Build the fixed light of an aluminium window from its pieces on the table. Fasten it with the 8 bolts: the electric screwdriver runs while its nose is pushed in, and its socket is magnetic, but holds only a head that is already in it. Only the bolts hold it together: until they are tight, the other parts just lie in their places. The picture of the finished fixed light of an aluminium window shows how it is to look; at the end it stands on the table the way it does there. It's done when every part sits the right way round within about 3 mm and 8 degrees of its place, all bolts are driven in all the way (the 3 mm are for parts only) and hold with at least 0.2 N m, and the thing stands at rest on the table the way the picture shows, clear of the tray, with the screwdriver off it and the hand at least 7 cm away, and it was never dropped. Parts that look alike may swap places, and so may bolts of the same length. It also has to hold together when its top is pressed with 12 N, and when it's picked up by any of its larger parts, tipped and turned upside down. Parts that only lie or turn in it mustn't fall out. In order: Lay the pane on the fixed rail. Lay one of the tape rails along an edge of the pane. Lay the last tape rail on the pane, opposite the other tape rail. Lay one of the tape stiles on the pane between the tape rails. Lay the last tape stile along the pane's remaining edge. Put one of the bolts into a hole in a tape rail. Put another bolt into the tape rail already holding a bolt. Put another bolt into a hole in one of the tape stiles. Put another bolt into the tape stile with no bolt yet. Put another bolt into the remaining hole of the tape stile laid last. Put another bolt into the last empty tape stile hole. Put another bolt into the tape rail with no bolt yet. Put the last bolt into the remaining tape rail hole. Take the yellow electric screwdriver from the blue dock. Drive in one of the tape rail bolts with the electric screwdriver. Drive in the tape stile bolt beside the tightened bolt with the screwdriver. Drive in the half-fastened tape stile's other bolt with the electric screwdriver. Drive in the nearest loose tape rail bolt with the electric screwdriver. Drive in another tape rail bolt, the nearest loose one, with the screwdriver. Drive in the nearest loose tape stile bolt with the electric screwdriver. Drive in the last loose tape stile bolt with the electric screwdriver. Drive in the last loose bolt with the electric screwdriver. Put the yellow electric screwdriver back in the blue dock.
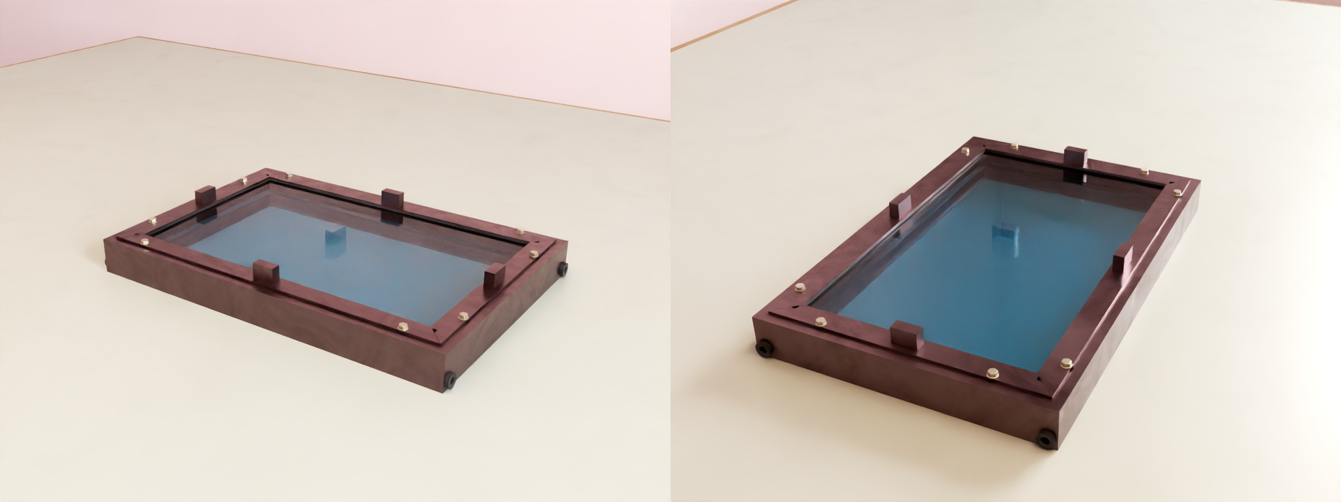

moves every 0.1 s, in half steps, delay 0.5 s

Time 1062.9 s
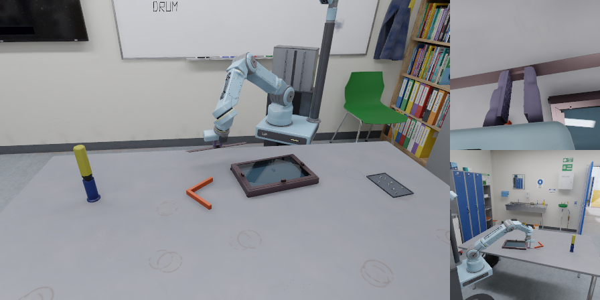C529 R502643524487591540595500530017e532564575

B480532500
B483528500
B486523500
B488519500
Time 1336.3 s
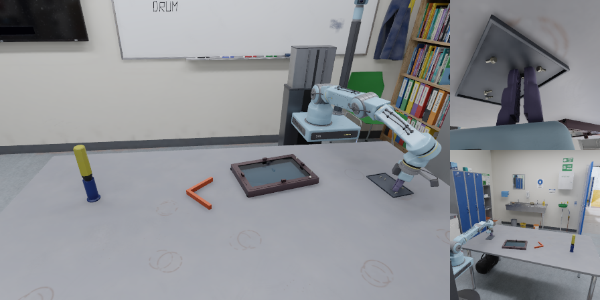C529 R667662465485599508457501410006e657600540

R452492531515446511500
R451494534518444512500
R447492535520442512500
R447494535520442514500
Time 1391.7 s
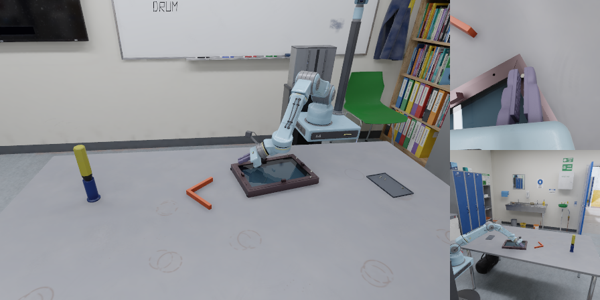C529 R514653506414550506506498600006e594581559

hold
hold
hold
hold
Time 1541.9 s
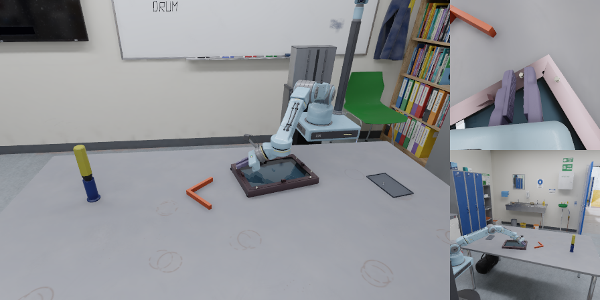C529 R512651496414550506506498600012e593589556

R579478489469518486500
R587484488468520484500
R598488486466524485500
R601494485466526483500
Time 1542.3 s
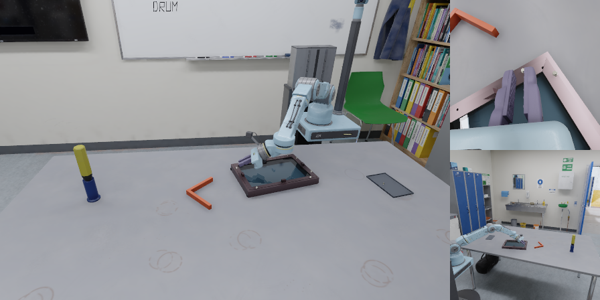C529 R518648495416553506510505599012e596584557

R603496484465526481500
R600498487466526483500e524470506
R596500489468528484500
R590504489472528483500
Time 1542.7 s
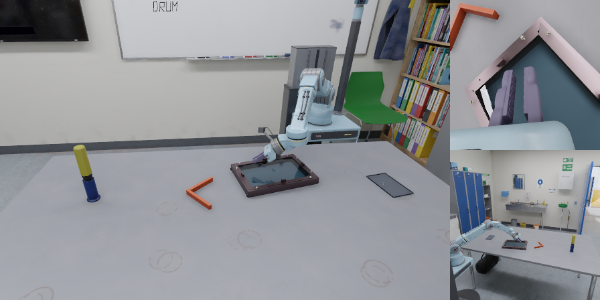C529 R534644493421562504523524594012e602573558

R587506488474526482500
R591506486472528483500
R596504487471530481500
R598504488473532480500
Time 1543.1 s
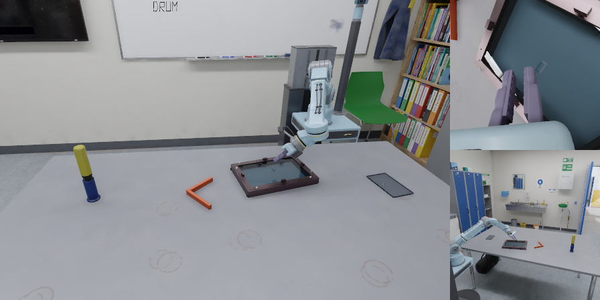C529 R557643490430572501545543578012e608567559

R599502490473532480500e519490499
R601504489475534480500
R593504490478534481500
R592504488478532481500
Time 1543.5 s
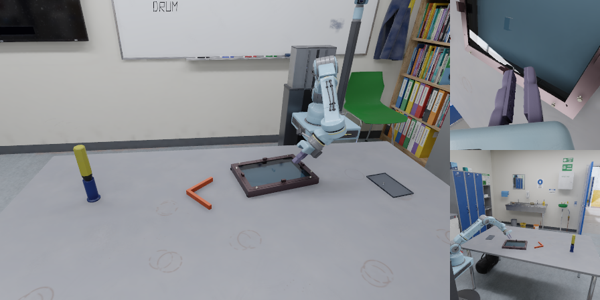C529 R579644487441581498568550553012e614563559

R592506488480532482500
R590508489482532481500
R598512488481534479500e522506490
R602512487483536479500
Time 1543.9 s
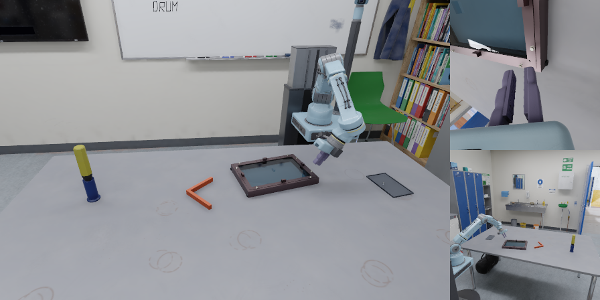C529 R601645484453588496585547524012e620561558

R603514484482538477500
R601514485483538479500
R596516487485536478500
R592522488490534478500
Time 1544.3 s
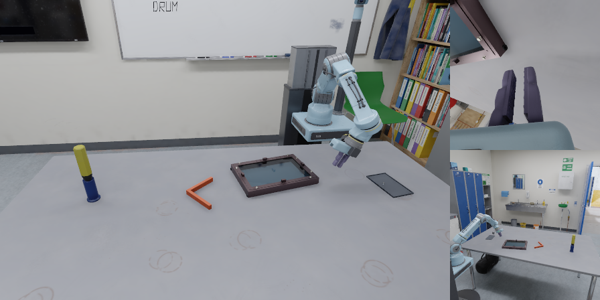C529 R621647482464593492593535495012e625561557

R586524490490534480500e523522482
R581522488490532480500
R563522491494526483500
R542516492496516489500
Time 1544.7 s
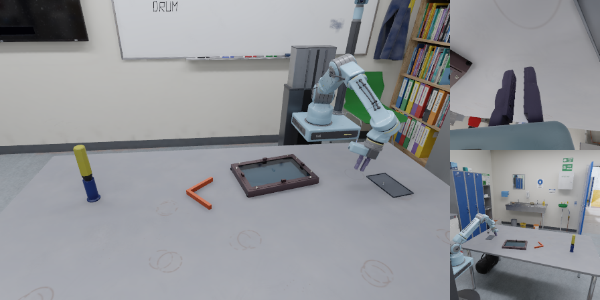C529 R641649479476596490593520468012e633564554

R520508497498508494500
R504502500
hold
hold
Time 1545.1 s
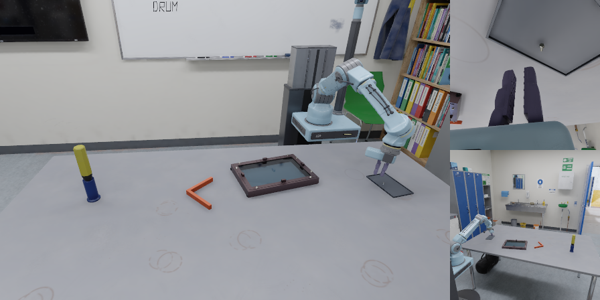C529 R661655476488598487582503443012e638569550

hold
hold
hold
hold
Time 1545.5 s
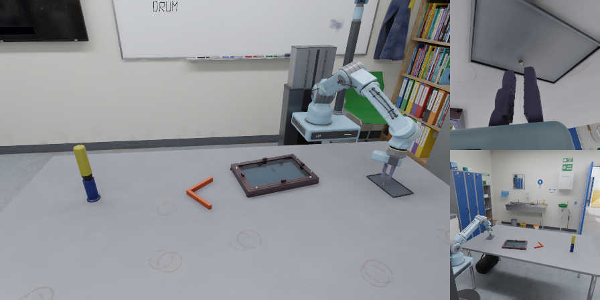C529 R663656476490599487580500440012e639570550

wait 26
R499504498
R499512498
R497520499
R498524501
R499524503
R501520502
R500512500
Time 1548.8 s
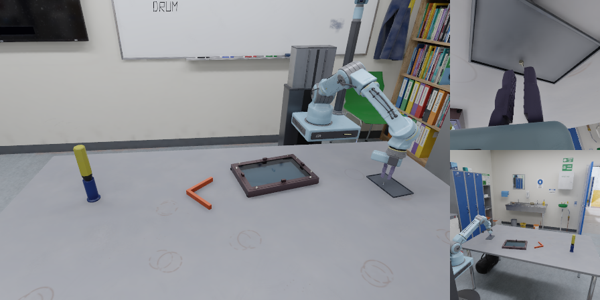C529 R663657476490599487580500440012e639570549

R500506500
hold
hold
R500502500500500500494
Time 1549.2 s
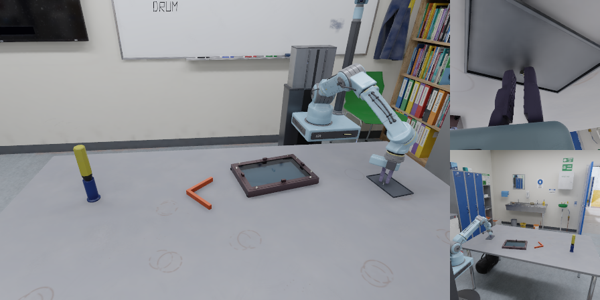C529 R663662476490599487580500440012e639572548

R500502500500500500494
R500502500500500500491
hold
hold
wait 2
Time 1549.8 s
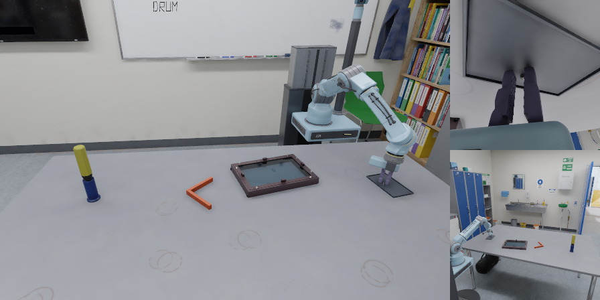C529 R663662476490599487580500440007e639573548

hold
hold
hold
hold
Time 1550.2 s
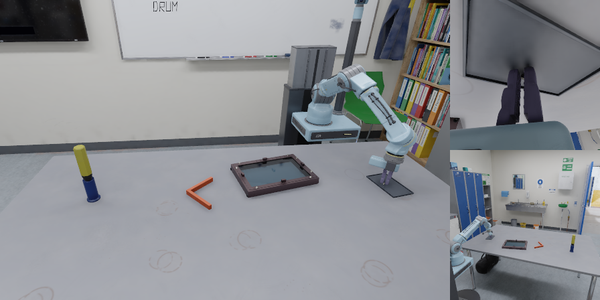C529 R663662476490599487580500440006e639573548

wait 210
R497498499
R496492500501498502500
R485478499500490504500
R465466498497476510500
R441460497498464516500
R424462497500454522500
R413468497501448525500e460476520
R404472496504446526500
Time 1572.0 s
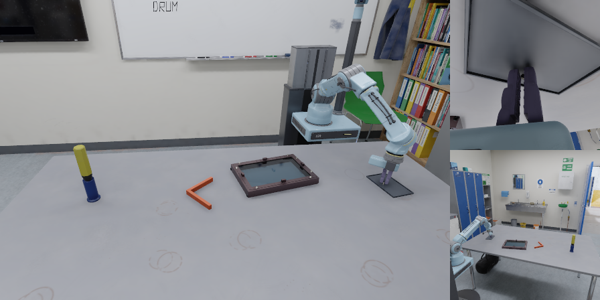C529 R660659476488598486584502445006e638571549

R402476495504446528500
R405482494504448528500
R404486496507450529500
R399486498508448531500
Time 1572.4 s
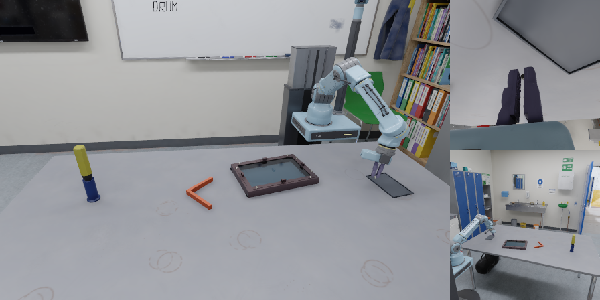C529 R646652475480596480595514473006e631565553

R399486498510448532500e460492518
R400490498510450532500
R402494497512452532500
R400490496514452535500
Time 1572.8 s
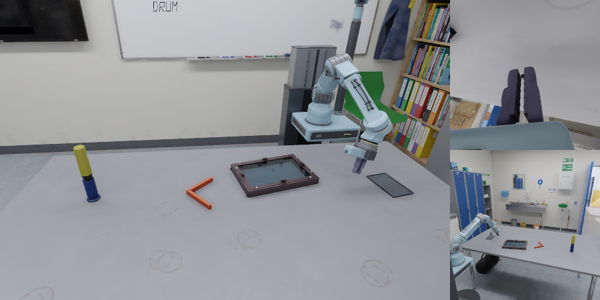C529 R622648474468591473591537518006e624562557

R401490493516452537500
R404490496515454535500
R409492497517456534500
R407492497519456538500e469510508
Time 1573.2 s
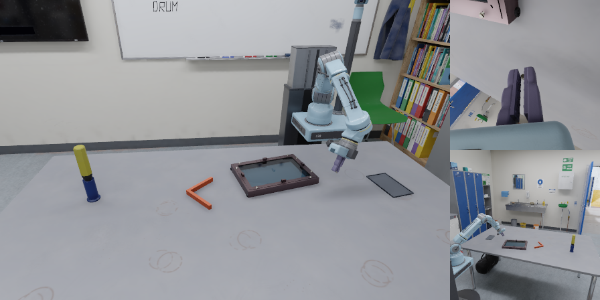C529 R603646474459585467570552549006e616560560

R403492499520458540500
R404492501521460539500
R407494497521462539500
R402498497524462540500
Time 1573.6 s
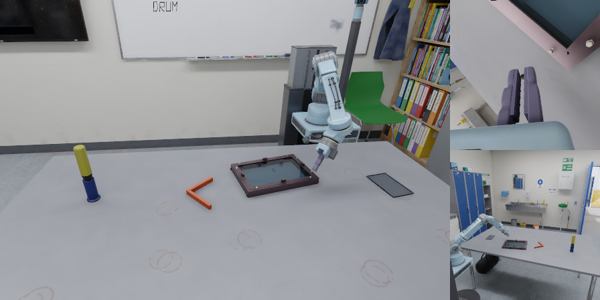C529 R579643472449577461528558577006e610561562

R402502497527462541500
R404504496525464542500e472532494
R409508497525468542500
R407512497527470541500
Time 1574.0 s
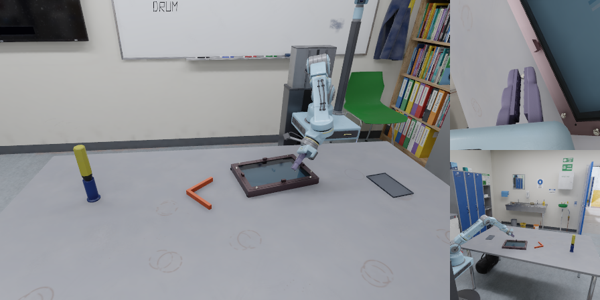C529 R560642472441568456491548587006e604564563

R418516497525474537500
R440514500517480528500
R465508498511488517500
hold
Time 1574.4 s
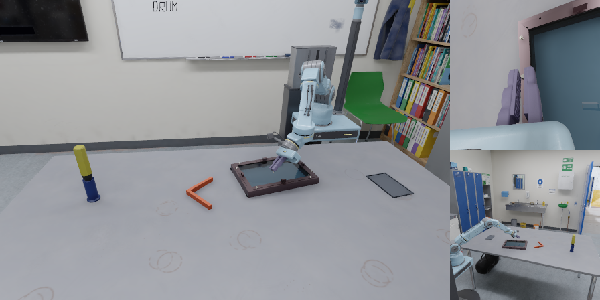C529 R539643472434558452456522587006e598571561

hold
R500498500
hold
hold
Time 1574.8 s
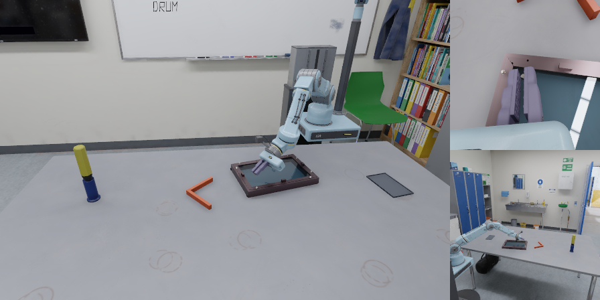C529 R525646471430550449440498580006e595579559

hold
hold
hold
hold
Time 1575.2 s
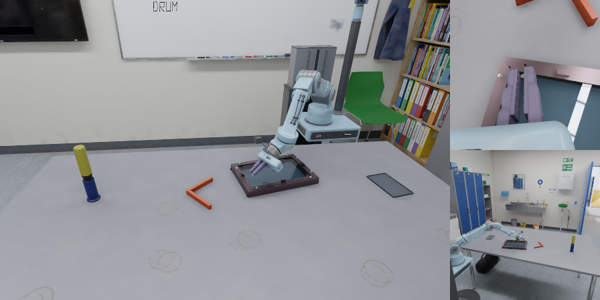C529 R525646471430550449441498580006e595579559

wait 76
R497504497
R489508494
R482512488
R476514481
R478518483
R484518487
R490514491
R496512495
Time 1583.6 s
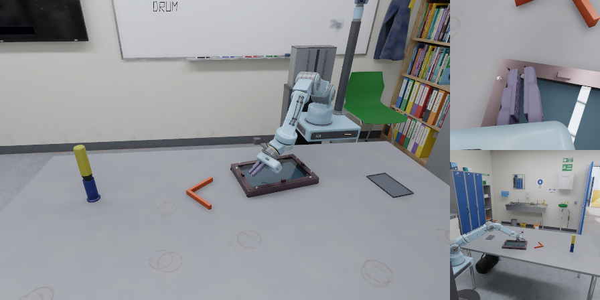C529 R523647470430550449441498580006e594583558

R499508498
R502506499
R500506500
R500504500
